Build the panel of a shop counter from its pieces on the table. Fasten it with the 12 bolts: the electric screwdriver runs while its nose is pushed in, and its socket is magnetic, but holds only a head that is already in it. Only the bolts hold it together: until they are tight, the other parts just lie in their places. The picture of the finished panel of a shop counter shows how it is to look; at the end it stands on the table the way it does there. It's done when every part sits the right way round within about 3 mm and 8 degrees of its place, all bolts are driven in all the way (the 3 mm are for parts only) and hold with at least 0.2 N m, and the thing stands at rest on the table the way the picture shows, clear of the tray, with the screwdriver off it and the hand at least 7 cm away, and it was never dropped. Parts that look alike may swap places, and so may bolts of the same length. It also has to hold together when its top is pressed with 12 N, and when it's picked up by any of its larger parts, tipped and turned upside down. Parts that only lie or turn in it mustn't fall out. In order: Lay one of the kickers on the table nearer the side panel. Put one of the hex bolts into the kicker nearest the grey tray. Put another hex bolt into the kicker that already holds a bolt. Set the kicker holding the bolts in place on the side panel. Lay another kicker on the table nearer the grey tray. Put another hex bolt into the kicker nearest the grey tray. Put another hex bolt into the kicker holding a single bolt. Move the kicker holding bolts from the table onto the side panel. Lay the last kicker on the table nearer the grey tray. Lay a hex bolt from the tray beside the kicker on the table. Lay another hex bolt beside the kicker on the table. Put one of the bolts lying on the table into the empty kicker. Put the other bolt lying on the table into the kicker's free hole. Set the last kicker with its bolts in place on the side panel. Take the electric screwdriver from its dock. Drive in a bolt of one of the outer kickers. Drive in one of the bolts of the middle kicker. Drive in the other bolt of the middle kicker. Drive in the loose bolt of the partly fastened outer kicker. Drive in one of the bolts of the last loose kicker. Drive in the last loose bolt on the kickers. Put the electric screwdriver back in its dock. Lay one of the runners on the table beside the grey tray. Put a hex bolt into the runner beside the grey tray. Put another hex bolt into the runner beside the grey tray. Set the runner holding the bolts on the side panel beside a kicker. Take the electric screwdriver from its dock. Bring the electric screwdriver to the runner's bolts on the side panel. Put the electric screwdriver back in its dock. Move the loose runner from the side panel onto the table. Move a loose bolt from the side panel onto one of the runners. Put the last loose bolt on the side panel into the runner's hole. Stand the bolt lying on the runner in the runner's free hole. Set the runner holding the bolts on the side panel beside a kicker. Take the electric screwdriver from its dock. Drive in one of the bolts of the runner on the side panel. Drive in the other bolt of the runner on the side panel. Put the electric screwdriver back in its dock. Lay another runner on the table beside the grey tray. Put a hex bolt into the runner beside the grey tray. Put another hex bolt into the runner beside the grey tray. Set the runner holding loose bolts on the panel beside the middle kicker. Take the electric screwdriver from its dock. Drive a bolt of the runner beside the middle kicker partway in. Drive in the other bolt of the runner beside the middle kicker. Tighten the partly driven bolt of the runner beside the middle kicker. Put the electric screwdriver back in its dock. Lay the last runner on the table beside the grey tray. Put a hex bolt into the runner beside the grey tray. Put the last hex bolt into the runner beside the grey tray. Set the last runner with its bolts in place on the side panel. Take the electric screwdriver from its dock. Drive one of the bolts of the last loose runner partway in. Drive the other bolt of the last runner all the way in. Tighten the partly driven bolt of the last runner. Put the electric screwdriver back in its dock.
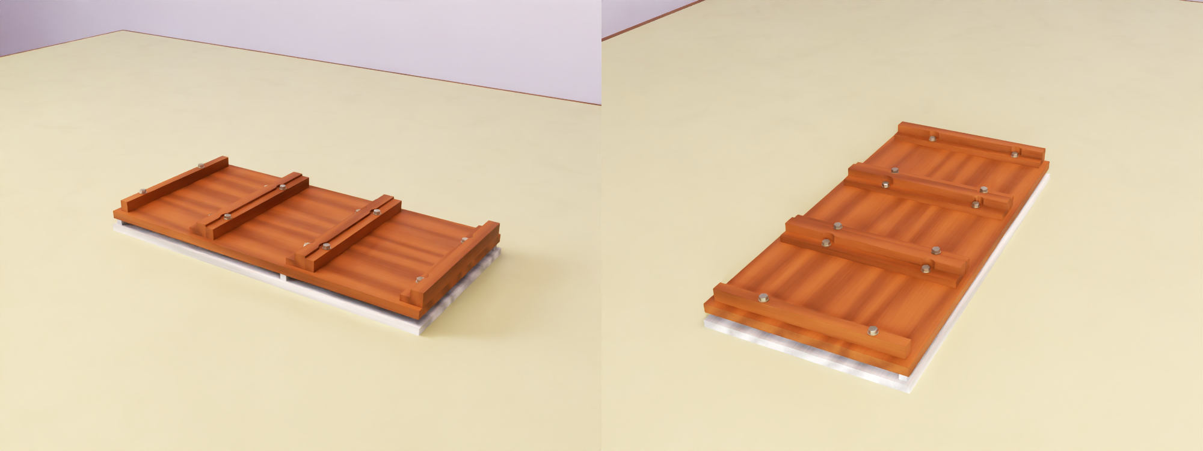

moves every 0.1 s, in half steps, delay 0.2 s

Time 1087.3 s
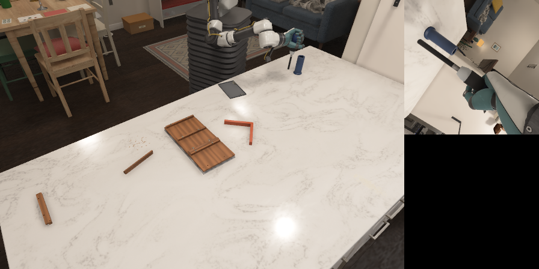C542 R626652586595509471529505596000t535562604i520535571m506535570r491532566l476536554e512660624

Rl507513501 B494474500
B494471500
B494469500
B493466500
B492463500
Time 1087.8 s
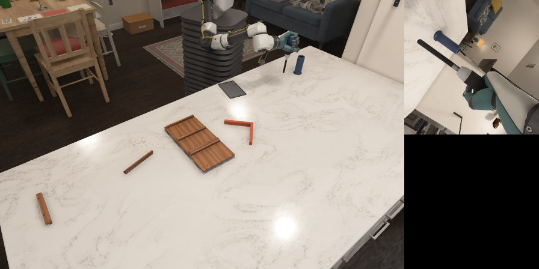C542 R618652577595509471529505596000t535562604i520536571m506535570r491532566l476536554e503660613

Rm499510486 B492461500
B492459499
B491457499
B491455500
B491453500
